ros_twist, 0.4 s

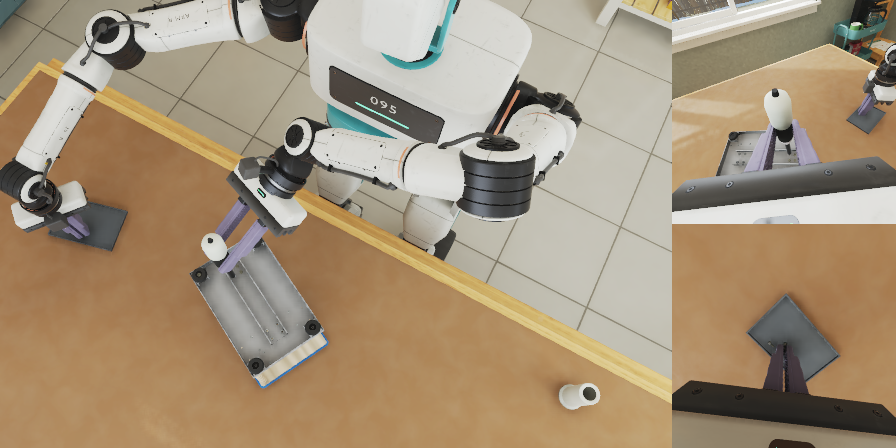R 526 -508 15, 0 0 -100, -80 60 0, 4. L 471 -128 276, 74 -27 -61, -34 -94 0, 29. Base. Camera 624 176 1220, -30 -16 -94, -49 87 0

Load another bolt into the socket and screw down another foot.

right_twist: {linear: {x: -0.002, y: -0.003, z: 0.002}, angular: {x: 0.00, y: 0.00, z: 0.00}}
right_gripper: {position: 0.007}
left_twist: {linear: {x: 0.000, y: 0.000, z: 0.000}, angular: {x: 0.00, y: 0.00, z: 0.00}}
left_gripper: {position: 0.000}
cmd_vel: {linear: {x: 0.000, y: 0.000}, angular: {z: 0.000}}
